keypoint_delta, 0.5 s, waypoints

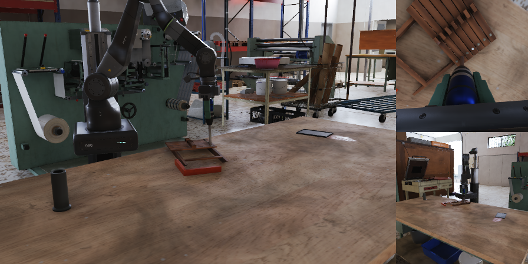R 43 267 1449, 5 100 1, 32 -3 95, 36. Base. Camera 420, 0 23 97, 100 1 0

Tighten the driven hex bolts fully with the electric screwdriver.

R421512479580490531571473512 B500500500
